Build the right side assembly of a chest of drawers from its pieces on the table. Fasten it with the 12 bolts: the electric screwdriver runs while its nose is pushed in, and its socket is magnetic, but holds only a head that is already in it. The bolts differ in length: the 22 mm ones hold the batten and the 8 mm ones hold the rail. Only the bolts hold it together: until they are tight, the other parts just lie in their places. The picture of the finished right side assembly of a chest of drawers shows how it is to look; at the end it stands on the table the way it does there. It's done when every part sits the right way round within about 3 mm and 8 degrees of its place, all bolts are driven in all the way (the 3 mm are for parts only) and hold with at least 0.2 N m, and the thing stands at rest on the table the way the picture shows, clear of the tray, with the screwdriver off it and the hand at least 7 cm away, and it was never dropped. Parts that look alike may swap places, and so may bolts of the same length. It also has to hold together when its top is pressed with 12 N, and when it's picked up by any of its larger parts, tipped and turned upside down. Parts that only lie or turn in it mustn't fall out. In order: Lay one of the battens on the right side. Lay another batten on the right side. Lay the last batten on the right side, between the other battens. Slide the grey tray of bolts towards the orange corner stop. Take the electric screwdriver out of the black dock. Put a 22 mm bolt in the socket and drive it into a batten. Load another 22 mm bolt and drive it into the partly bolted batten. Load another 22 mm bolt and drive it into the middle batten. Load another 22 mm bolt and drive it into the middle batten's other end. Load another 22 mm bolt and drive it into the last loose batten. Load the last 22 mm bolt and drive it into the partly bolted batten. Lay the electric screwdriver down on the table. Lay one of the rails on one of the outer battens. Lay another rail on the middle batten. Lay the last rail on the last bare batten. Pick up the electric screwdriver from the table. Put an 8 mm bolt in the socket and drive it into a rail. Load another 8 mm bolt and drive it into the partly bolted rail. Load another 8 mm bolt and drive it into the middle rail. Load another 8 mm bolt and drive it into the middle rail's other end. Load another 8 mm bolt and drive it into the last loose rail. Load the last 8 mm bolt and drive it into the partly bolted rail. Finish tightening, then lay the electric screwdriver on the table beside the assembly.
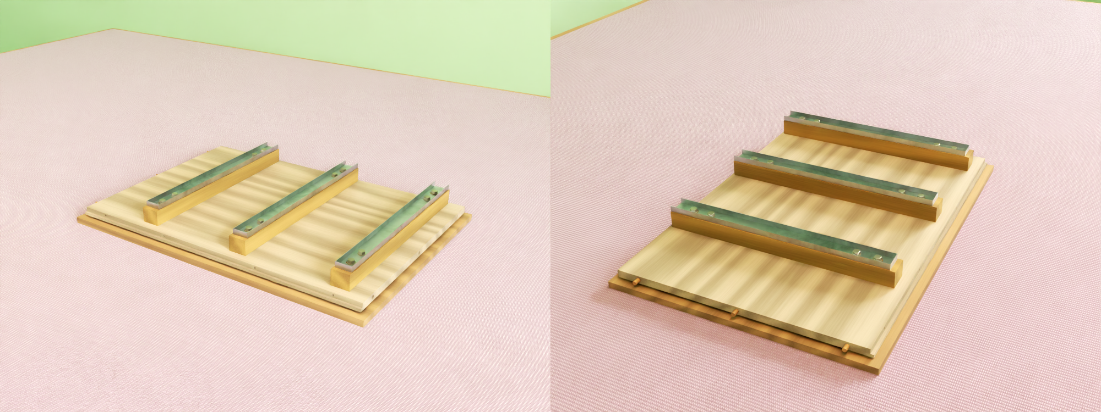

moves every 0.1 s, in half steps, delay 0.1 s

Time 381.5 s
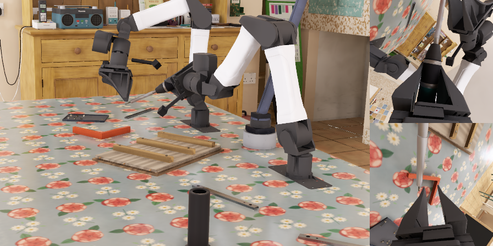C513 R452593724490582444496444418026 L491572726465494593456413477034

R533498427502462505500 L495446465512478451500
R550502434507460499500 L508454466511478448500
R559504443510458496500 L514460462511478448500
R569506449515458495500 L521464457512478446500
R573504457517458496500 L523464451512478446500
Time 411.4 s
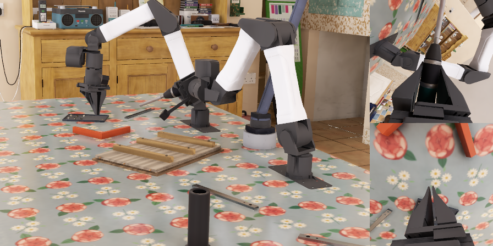C513 R427611749497600490415493448007 L498579728479495598463408487034

R501514616515550489500 L503452512524504551500
R504520597515542491500 L495456502518498538500
R503528575511534494500 L488466497513494525500
R503530549509522495500 L489470495510494517500
R499528528 L491470496510494513500
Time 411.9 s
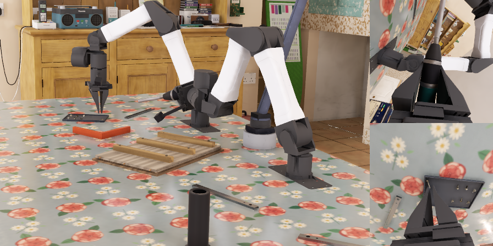C513 R428614767501600498404500472007 L497581730483489598476404485034

R496520514
hold
L496464498
hold
hold
R498504504
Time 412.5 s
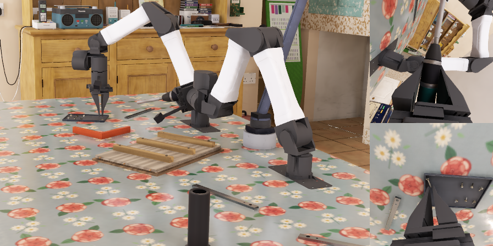C513 R428617769502600499403501475007 L497582730481489598476404485034

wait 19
R499506502
R500512500
R501516498
R501514498
hold
hold
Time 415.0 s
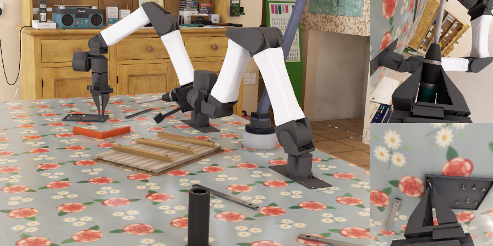C513 R428618769502600499403502475007 L497582730481489598476404485034

hold
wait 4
R499508502
R497516501
R498518499
R497516501
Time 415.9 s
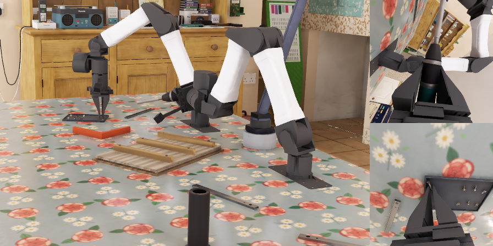C513 R428619769502600499403502475007 L497582730481489598476404485034

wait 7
R497506501
R497500501
R497496501
R497494501
R498500499
R498510499
R497514501
R499514502
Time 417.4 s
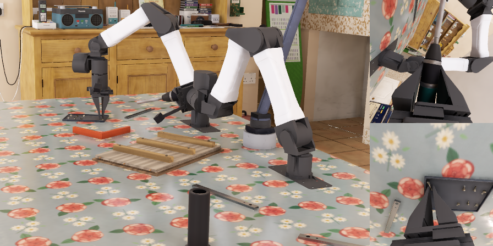C513 R428619768502600500403502475007 L497582730481489598476404485034

hold
R497512501
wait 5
R497504501
R497498501
R498494504
R501496507
R501502507
R499512506
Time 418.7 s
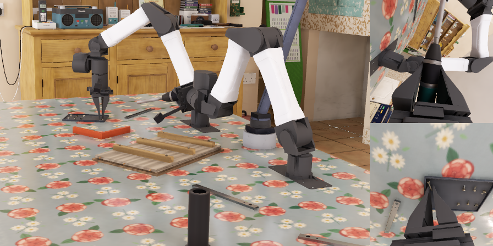C513 R428619769502600499403501476007 L497582730481489598476404485034

R500514504
hold
R498512504
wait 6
R498506506
R498498506
R500494504
hold
R502502505
R502512505
R500514504
R500514504
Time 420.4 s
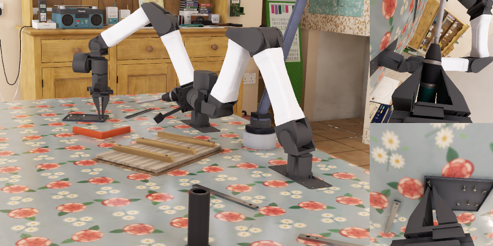C513 R428619769501600499403501476007 L497582730481489598476404485034

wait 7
R500506504
R499496502504498502500
R499490502
R499484502
R501482503
R502482501
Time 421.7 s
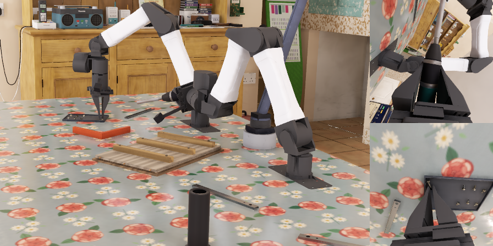C513 R428618769501600499403500476007 L497582730481489598476404485034

R504484502
hold
hold
hold
R502496501
hold
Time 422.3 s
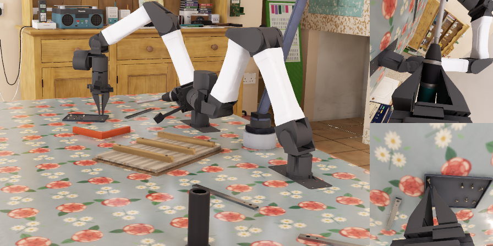C513 R428617769501600500403501475007 L497582730481489598476404485034

hold
hold
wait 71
R503498499500498500505
R503498493500494500500
R505500487500488500500
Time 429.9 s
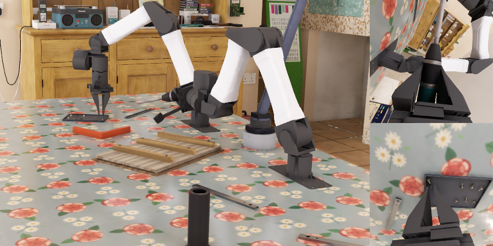C513 R428616769501600500403500475012 L497582730481489598476404485034

R509500480500484500500
R509500480499482502500
R507500483
R502500490499490502500
hold
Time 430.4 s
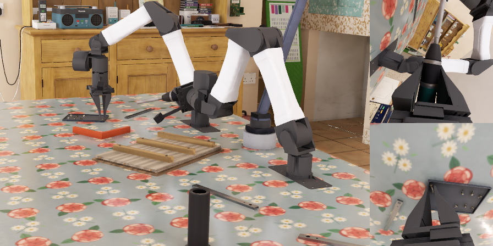C513 R430617765501600499405501468012 L497582730481489598476404485034

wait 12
R497502501
R498508506
R497514507
R498520506
R497520503
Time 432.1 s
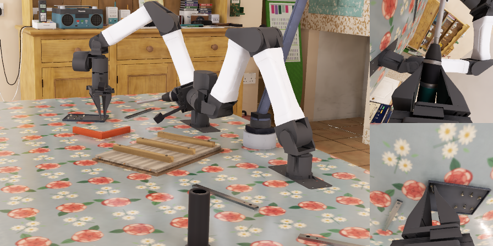C513 R430617766501600499406501467012 L497582730481489598476404485034

hold
hold
hold
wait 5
R495506502501498503497
R495506502501498503507
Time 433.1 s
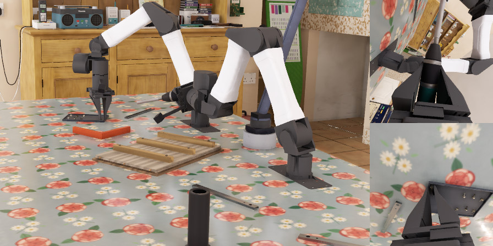C513 R430619766501600499406501467012 L497582730481489598476404485034

R495506502501498503497
hold
hold
R495506502501498503507
hold
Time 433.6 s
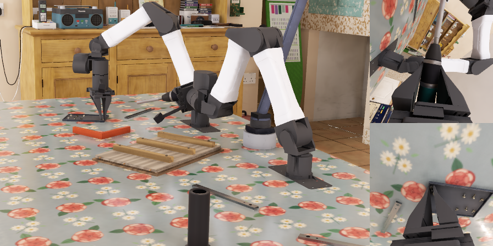C513 R430619766501600499406501466005 L497582730481489598476404485034

R498508504500498500497
hold
hold
R497504501502500501507
R498496499
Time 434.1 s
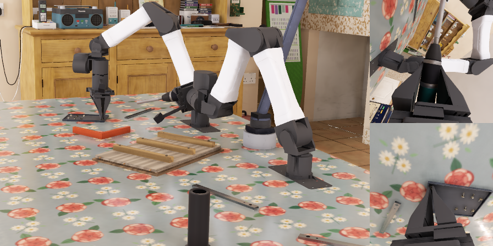C513 R430619766500600499406500466005 L497582730481489598476404485034

R496490498503502499500
R483488508
R473492517502502496500
R472502519502502496497
R479508515
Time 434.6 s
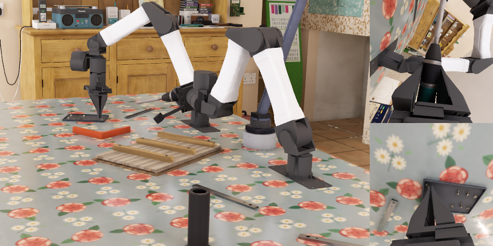C513 R426617767499600499405499467000 L497582730481489598476404485034

R508498497500500500500 L500500500500500500500
R516496494
hold
R505496498
hold
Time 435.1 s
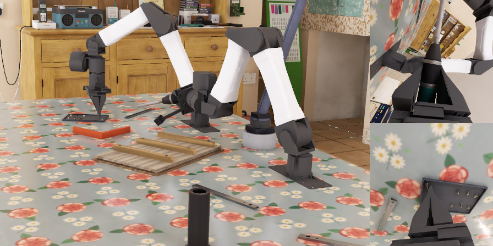C513 R427618767500600499406500467000 L497585730481493598473404488034

hold
hold
hold
hold
hold
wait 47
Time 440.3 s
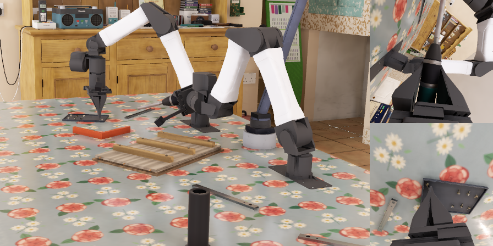C513 R427618767500600499406500467000 L497586730481494598472405489034

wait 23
R500500500
R500500500500500500500
hold
hold
hold
hold
hold
hold
hold
L500468500509500510500
L500464500511500511500
hold
hold
hold
L500464500
hold
hold
R499498502500500500514
R500498504500496500511
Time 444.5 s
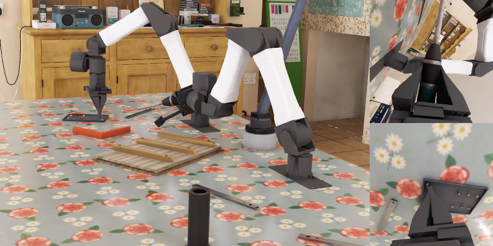C513 R427618767501600499406500467000 L497586730481494598472405489034

R503500508501492498507
R505498513501486498500
R509498515502484496500
R509498515502484496500
R508498512
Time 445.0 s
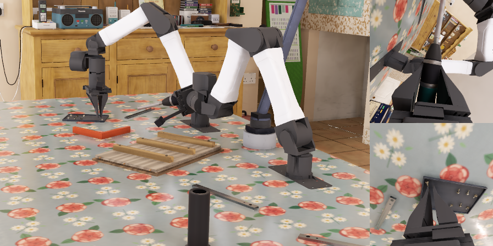C513 R427617768500600499407500463008 L497586730481494598472405489034

R507500509
hold
hold
hold
hold
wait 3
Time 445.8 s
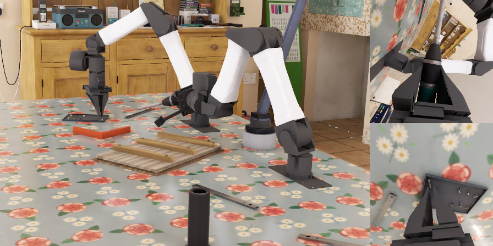C513 R427617769501600499409501459008 L497586730481494598472405489034

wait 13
R505506504
R507512505
R507516505
R505516504
R500510504502496501500
hold
hold
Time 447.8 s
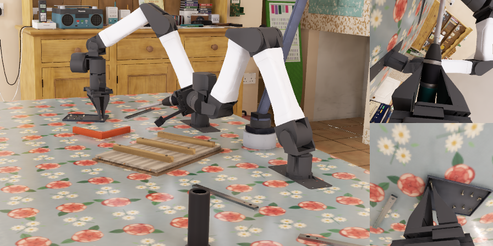C513 R429619769502600499409502459008 L497586730481494598472405489034

R500504504
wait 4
R498506504
R498510504
R498512506
hold
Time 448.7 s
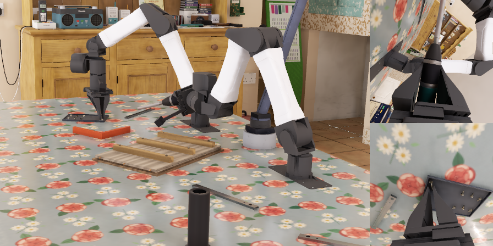C513 R429619769502600499409501459008 L497586730481494598472405489034

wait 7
R498506506
R498498506
R496494505
hold
R496500505
R498508504
R500512504
hold
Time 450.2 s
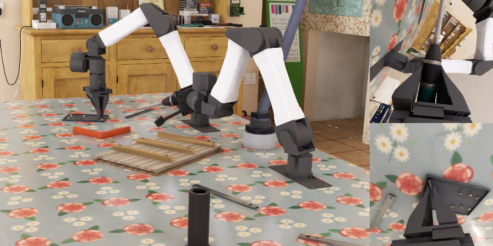C513 R428619769501600499409501458008 L497586730481494598472405489034

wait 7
R501504503
R501498503
R503496499
R502494496
R502502496
R503512499
R503514499
R503514499
hold
